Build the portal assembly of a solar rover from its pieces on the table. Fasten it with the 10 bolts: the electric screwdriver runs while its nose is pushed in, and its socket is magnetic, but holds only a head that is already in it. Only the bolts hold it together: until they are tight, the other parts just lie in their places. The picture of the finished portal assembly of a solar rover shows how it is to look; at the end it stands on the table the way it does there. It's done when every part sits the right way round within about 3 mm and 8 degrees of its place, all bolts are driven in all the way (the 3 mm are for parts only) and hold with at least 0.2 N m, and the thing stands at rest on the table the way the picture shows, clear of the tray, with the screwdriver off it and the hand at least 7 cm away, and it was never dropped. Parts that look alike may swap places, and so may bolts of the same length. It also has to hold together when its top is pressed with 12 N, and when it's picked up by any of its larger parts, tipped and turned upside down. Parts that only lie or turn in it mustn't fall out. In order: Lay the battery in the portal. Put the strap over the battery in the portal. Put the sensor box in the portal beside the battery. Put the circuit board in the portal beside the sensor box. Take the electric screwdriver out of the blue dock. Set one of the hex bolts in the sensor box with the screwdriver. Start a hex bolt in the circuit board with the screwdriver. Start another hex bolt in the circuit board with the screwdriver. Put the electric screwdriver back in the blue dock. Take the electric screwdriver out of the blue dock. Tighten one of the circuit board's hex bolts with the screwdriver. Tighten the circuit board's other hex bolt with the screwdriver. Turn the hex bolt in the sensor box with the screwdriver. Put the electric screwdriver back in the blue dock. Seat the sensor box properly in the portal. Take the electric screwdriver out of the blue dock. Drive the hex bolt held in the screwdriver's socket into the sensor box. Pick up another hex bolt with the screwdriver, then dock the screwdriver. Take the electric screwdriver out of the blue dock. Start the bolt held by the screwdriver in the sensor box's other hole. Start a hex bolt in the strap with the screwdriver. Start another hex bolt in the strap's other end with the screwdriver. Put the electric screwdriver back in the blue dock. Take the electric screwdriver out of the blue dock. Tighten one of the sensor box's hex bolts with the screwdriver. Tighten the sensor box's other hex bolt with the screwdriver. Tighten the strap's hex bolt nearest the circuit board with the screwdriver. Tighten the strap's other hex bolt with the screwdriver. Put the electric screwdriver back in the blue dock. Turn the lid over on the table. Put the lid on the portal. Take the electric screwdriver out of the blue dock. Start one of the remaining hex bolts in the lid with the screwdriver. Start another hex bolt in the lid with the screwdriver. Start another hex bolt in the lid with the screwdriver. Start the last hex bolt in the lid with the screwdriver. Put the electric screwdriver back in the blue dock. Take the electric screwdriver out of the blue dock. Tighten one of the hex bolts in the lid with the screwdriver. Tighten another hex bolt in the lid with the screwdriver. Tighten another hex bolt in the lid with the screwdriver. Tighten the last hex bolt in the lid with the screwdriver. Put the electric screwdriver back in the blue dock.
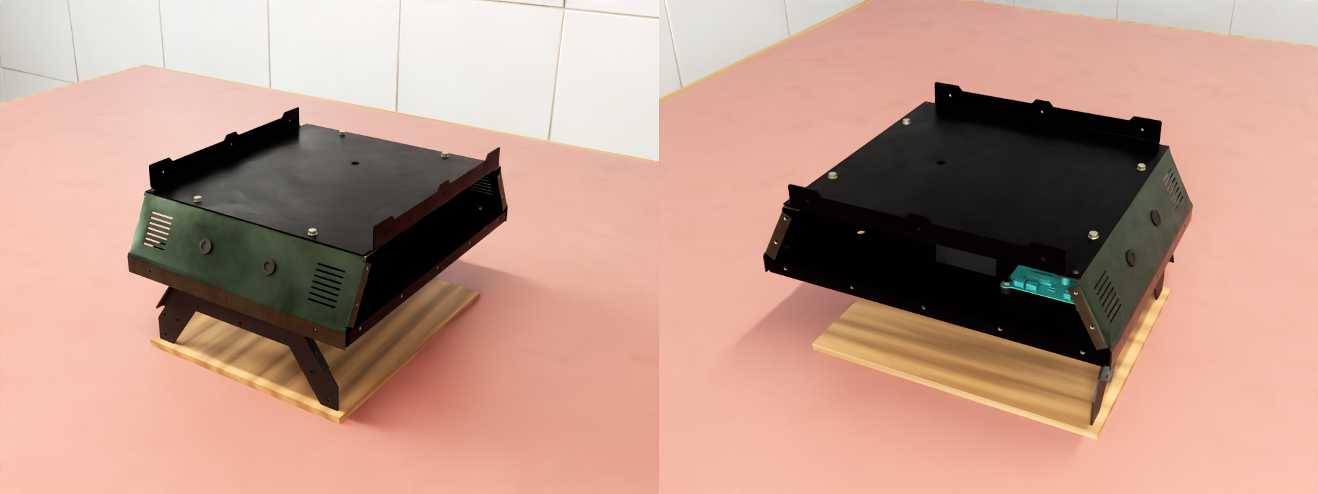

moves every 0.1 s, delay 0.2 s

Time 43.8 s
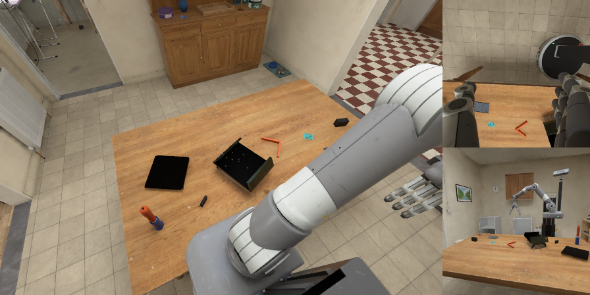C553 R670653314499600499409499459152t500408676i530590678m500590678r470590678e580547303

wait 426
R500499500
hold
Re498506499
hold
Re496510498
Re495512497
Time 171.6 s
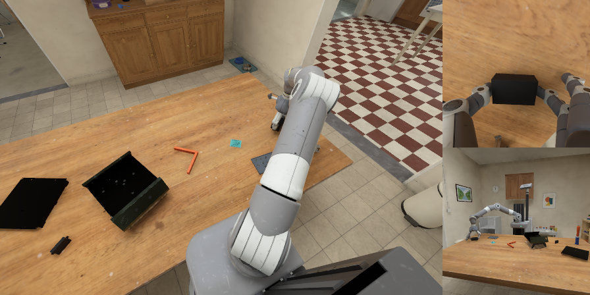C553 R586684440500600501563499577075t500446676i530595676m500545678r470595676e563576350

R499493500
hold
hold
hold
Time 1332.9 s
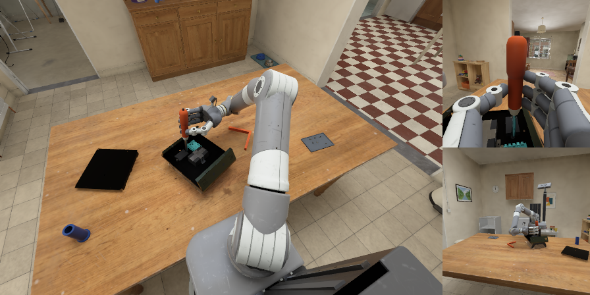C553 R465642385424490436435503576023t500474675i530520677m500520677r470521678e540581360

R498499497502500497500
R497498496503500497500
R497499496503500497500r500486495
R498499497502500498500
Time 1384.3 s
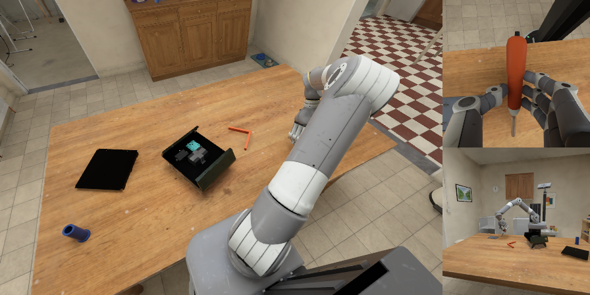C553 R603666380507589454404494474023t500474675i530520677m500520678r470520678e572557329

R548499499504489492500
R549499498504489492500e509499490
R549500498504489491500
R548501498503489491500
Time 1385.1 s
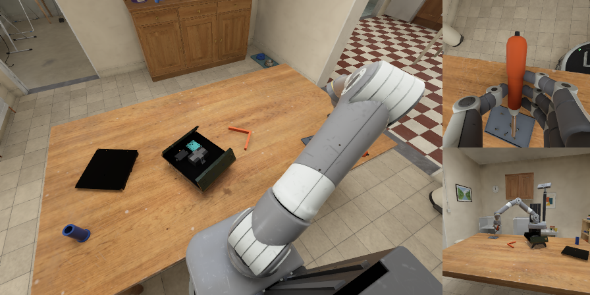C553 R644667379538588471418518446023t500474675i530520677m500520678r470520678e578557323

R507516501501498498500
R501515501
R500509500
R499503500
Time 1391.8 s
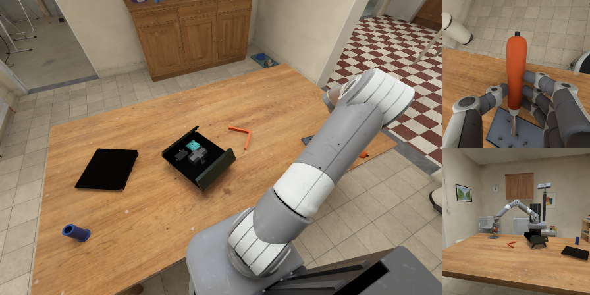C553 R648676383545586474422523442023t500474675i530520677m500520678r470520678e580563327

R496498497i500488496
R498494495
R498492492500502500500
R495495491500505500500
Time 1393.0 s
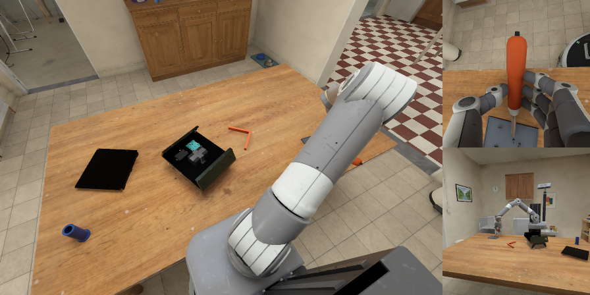C553 R640674374537586464410523463023t500474675i530520677m500520678r470520678e577559326

hold
hold
hold
hold
hold
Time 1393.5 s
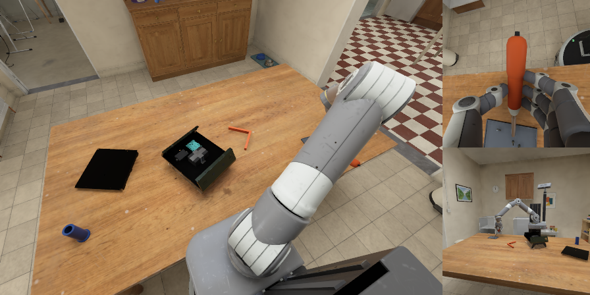C553 R638674373535586462409523467023t500474675i530520677m500520678r470520678e577559326

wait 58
R501498503498500501500
R502498506495499503500
R503496510493499505500
R505494512492499506500
R503496512494499505500
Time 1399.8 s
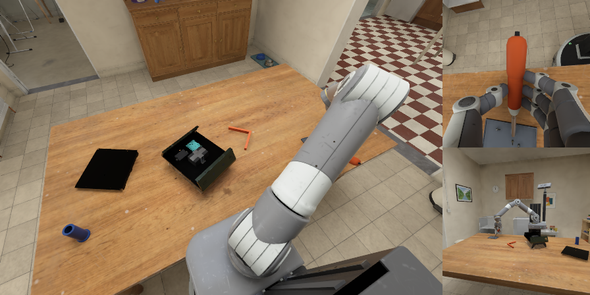C553 R639673375532585457408516464023t500474675i530520677m500520678r470520678e578563330

R500501509496499503500
R498503507
R498503507
R498501507
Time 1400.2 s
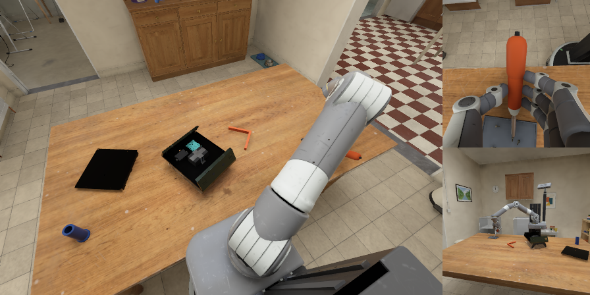C553 R640673379527583452408509462023t500474675i530520677m500520678r470520678e579569335

R497499508r500489497
R497500509
R497501508e502506504
R496500508
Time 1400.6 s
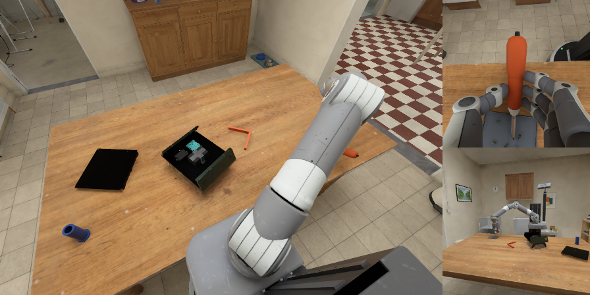C553 R639674383528583452408509463023t500474675i530520678m500520678r470521678e578571337

R496499508
R495499509
R496499508
R497499507
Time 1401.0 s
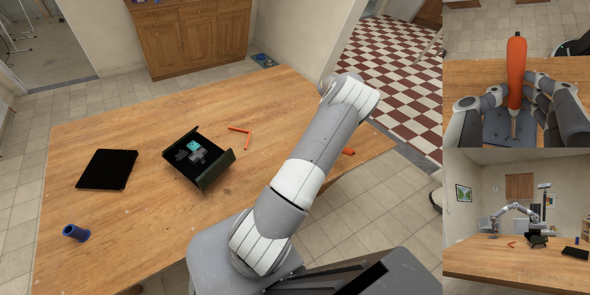C553 R637674387528583452408509462023t500474675i530520678m500520678r470520678e578574339

R498499508
R498500507
R498502505r500488496
hold
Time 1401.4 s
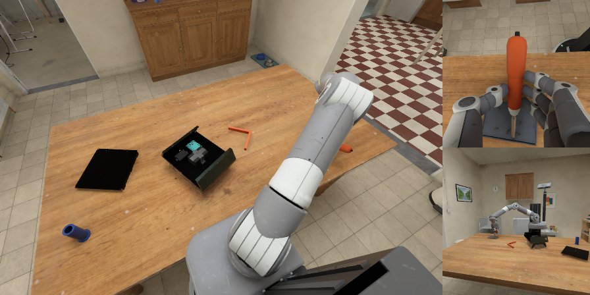C553 R636674390528583452408509462023t500474675i530520678m500520678r470521678e577576341

hold
Ri500488495
hold
R499498500
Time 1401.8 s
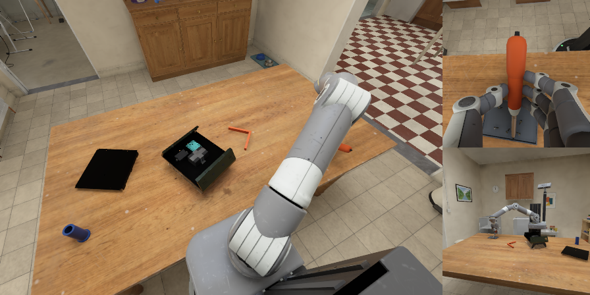C553 R636674391528583452408509462023t500474675i530520678m500520678r470521678e577577342

R500496498
R500493495
R500491490
R496492489500501500500
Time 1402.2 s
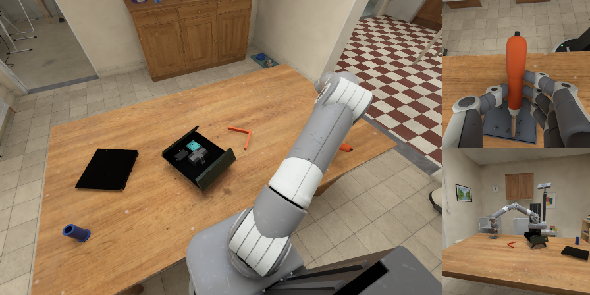C553 R636673390528583452408509462023t500474675i530520677m500520678r470521678e577576341

R489496492
R486498496
R488498497
R493499497
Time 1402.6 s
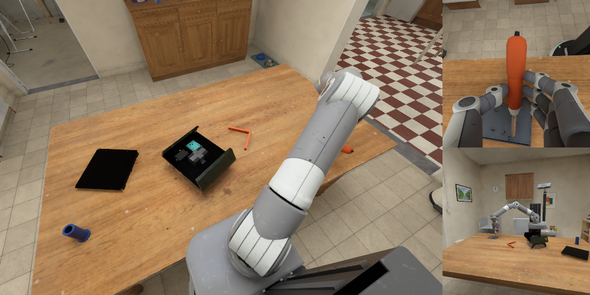C553 R633671386527583452408509463023t500474675i530520677m500520678r470521678e576571338

hold
R499499500
hold
hold
hold
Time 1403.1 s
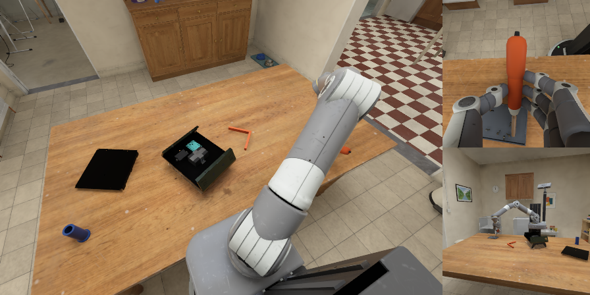C553 R630671385527583452408509463023t500474675i530520677m500520678r470521678e575569338

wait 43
Ri500489496
Rm500487496
hold
hold
hold
R501499501
R507499504501499499500
R512500506501498498500
R513503506501498498500
R510505506501498499500
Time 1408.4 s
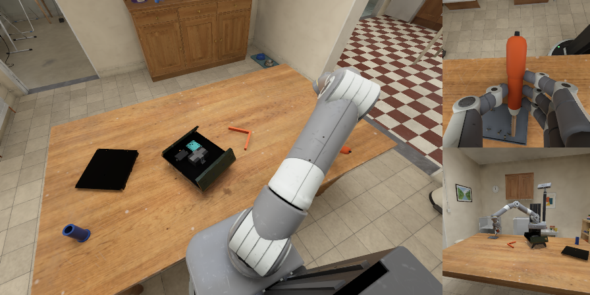C553 R632671386528583453408510462023t500474675i530520677m500520678r470521678e575569338

R505505506501499499500
R500504506
R497503505
R498502504
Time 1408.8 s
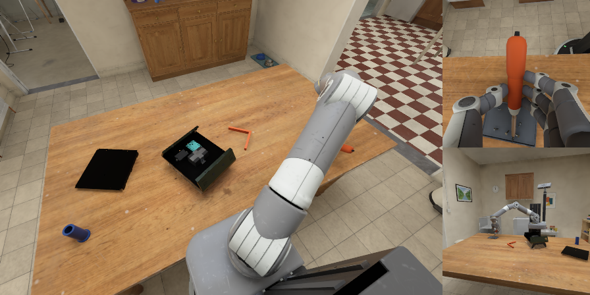C553 R636674389531584454409512461023t500474675i530520677m500520678r470521678e576573340

hold
hold
R498501501i500488496
Rm500487495
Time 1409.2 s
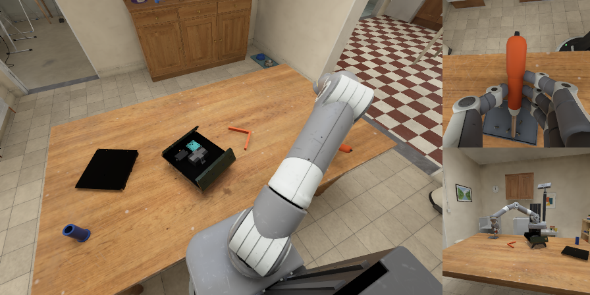C553 R636674390531584455409512461023t500474675i530520678m500520678r470520678e576574341

R500499498
R501496496
R501493492
R499491489
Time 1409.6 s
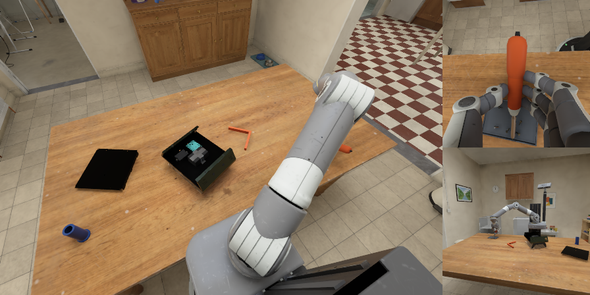C553 R636675390531584455409512460023t500474675i530521678m500520678r470520678e576573340

R493492491e500489491
R488496493
R488498495
R490498497
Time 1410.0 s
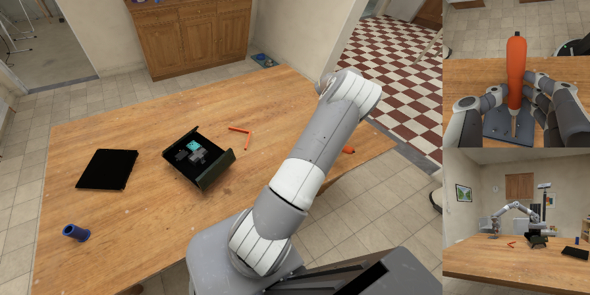C553 R635672386531584455409512460023t500474675i530520678m500520678r470521678e576569337

R494498499
hold
hold
hold
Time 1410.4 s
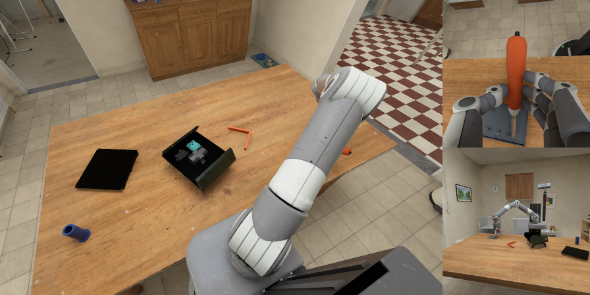C553 R631671385531584455409512460023t500474675i530520678m500520678r470521678e575566336

hold
hold
hold
hold
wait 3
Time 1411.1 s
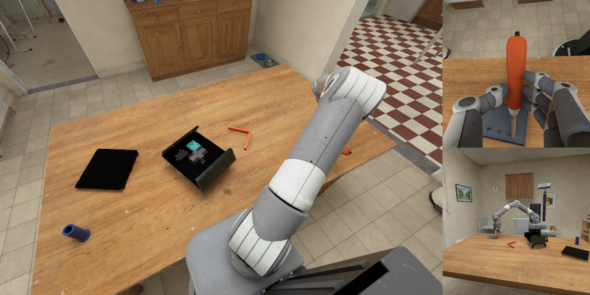C553 R631671385531584455409512460023t500474675i530520678m500520678r470521678e575566336

hold
hold
hold
hold
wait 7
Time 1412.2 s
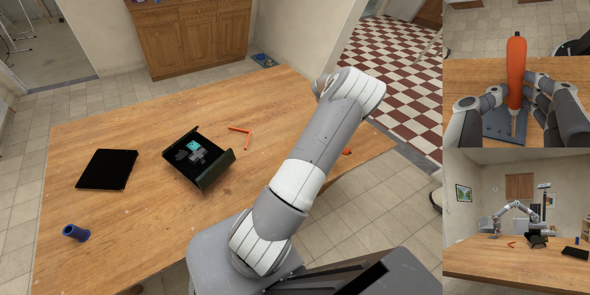C553 R631671385531584455409512460023t500474675i530520678m500520678r470521678e575566336

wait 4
Ri500488495
hold
hold
hold
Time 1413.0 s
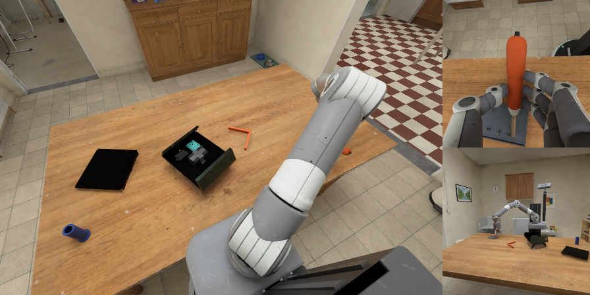C553 R631671385531584455409512460023t500474675i530520677m500520678r470521678e575566336

hold
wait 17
Ri500489496
hold
hold
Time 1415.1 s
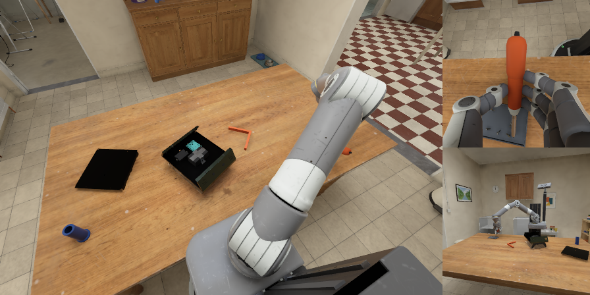C553 R631671385531584455409512460023t500474675i530520677m500520678r470521678e575566336

hold
hold
hold
hold
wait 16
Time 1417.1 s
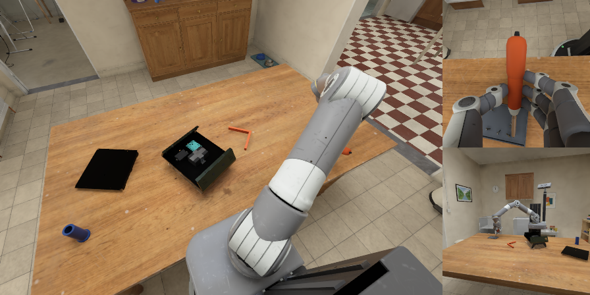C553 R631671385531584455409512460023t500474675i530520677m500520678r470521678e575566336

hold
hold
hold
hold
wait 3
